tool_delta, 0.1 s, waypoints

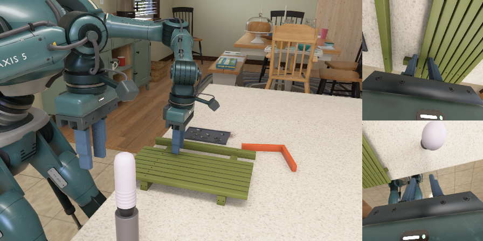R -147 270 511, 0 100 0, -31 0 -95, 34. L 0 399 821, -6 100 1, -28 -1 -96, 28. Base. Camera 452, 1 36 93, 100 -2 0

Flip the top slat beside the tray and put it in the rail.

R500500500500500500499 L508497480500501500523 B500500500
